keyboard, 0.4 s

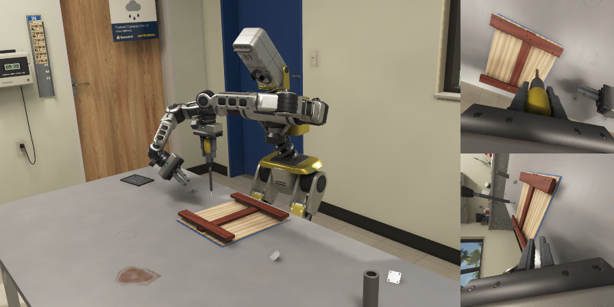R -225 673 1884, 64 49 -58, -64 76 -6, 11. L -106 509 1717, -1 100 0, -74 -1 67, 34. Base. Camera 1529, -1 29 96, 100 5 0

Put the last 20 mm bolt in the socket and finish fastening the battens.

R> a57 f9 w54 i29 e21 l8 L> a16 f23 s75 x10
